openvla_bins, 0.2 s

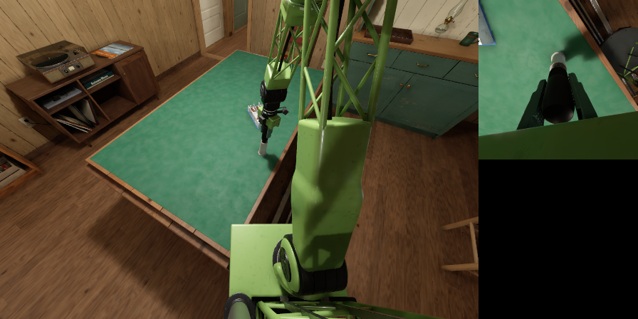R 135 -128 858, 0 59 81, 52 69 -50, 37. Base. Head 0 54. Camera 773, 0 -59 -81

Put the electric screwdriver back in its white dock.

127 131 131 128 128 128 1 128 128 128 128 128
